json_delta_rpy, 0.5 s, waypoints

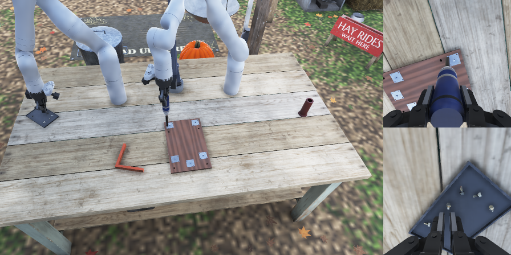R 127 -707 804, -1 -14 -99, 100 -6 0, 7. L 311 -76 982, 2 1 -100, -96 29 -1, 34. Camera 1171 -114 1844, -61 12 -78, 15 99 3

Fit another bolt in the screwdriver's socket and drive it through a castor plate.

{"right": {"position": {"x": 2.4, "y": -1.4, "z": -11.1}, "rotation": {"roll": 0.1, "pitch": 0.0, "yaw": -0.5}, "grip": 0.10}, "left": {"position": {"x": -1.3, "y": -0.3, "z": -6.0}, "grip": 0.01}}
